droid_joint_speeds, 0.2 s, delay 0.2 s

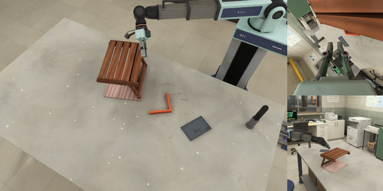R joints 56 88 138 139 53 -92 22, 601 -504 246, 64 50 -59, -69 3 -73, 12. Torso joints 675. Base. Camera 1379 -60 1177, -48 -27 -83, -50 87 0

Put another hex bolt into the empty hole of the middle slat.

[-0.30, -0.02, -0.040, -0.040, -0.37, 0.21, -0.80, 0.87, 0.000, 0.000, 0.000, 0.00]
